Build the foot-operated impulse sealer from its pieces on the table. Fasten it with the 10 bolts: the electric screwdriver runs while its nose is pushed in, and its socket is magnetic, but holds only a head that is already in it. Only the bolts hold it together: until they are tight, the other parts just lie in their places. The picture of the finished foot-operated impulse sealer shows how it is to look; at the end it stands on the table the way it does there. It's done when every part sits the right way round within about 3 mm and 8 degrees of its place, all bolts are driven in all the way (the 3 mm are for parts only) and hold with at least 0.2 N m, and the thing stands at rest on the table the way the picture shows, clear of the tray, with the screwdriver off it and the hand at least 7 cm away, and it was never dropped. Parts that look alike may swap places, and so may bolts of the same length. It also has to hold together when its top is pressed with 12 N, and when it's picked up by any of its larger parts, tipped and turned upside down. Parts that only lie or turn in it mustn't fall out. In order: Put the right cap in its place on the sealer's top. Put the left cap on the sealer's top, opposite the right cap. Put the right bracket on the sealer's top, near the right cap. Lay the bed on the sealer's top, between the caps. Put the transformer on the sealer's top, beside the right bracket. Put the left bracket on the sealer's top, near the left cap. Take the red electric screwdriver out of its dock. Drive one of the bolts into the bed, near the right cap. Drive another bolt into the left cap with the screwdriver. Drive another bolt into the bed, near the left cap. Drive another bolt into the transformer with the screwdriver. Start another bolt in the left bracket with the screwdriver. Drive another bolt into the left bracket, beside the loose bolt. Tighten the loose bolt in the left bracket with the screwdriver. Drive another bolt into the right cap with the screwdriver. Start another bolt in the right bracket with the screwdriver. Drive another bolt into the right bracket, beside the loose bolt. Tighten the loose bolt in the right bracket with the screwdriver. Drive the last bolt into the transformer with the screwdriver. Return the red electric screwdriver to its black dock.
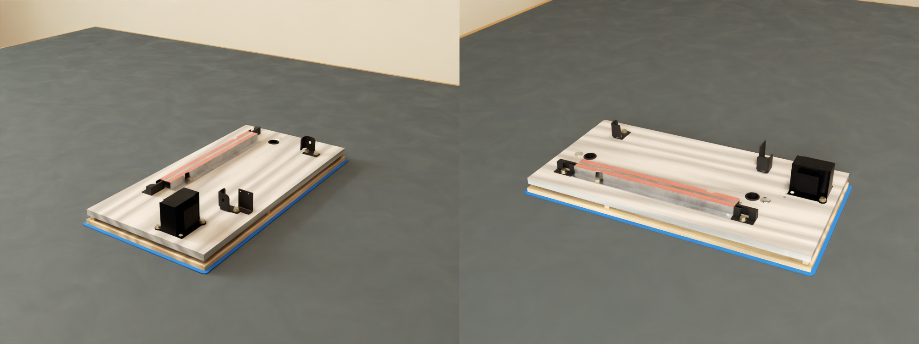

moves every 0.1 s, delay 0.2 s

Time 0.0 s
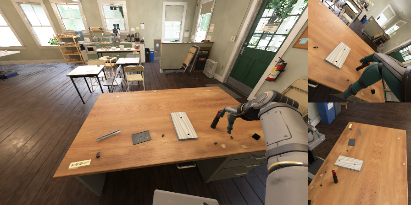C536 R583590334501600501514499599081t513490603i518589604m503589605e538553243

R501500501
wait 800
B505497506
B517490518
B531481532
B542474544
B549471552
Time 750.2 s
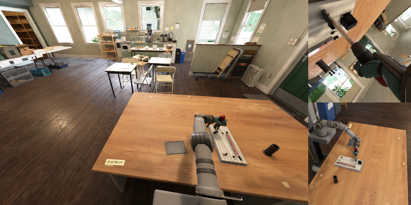C536 R637641378580504440560507580000t530555586i516530560m505529559e556604319

hold
R499500499
R499500499
hold
R500501499
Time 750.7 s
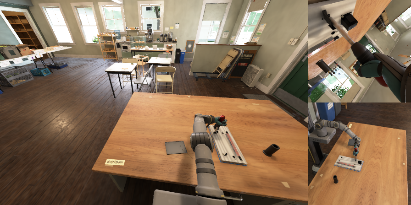C536 R637641378580504440560507580000t530555586i516530560m505529559e556604319

hold
hold
hold
R500500500
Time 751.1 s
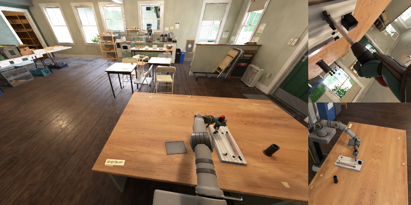C536 R637642378580504440560507580000t530555586i516530560m505529559e556604319

hold
hold
hold
hold
hold
hold
hold
Rt498505497
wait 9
Ri502507484
hold
hold
hold
hold
Rt498506496
hold
hold
hold
R500499500
hold
hold
R500499500
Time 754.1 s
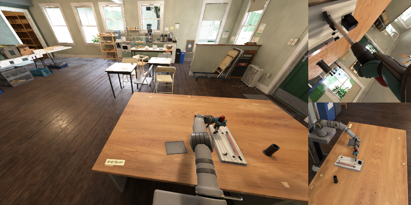C536 R637642378580505440560507580000t530555585i517530560m505529559e556604319

Ri501507485
R500500499
hold
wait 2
R500501500
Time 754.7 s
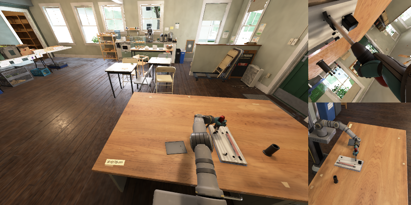C536 R636642378580505440560506580000t530555585i517530560m505529559e555604319

R500499500
Rt498506496
hold
hold
hold
hold
hold
hold
hold
Rt499507496
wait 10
Rt498506496
R501501500
R501502500
R501505500t497506496
R500507500
R500508500
R500508500
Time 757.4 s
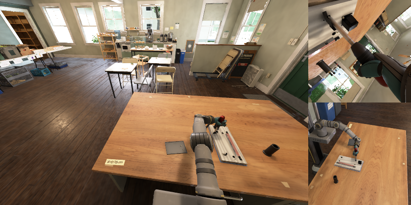C536 R637642378580505440560506580000t530555585i516530560m505529559e556605319

hold
hold
hold
Rm501510487
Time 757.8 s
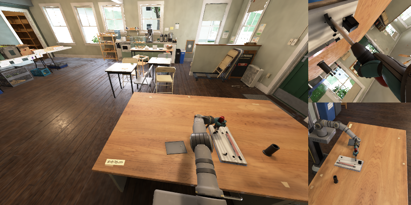C536 R637643378580505440560506580000t530555585i516530560m504529559e556605319

hold
hold
R500503500
R500500500
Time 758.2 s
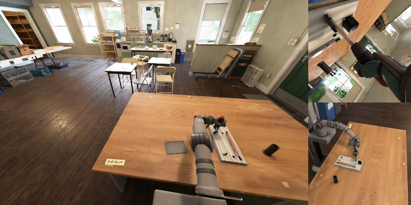C536 R637643378580506440560506580000t530555585i516530560m505529559e556605319

R500498500
R500497500
R500498500
hold
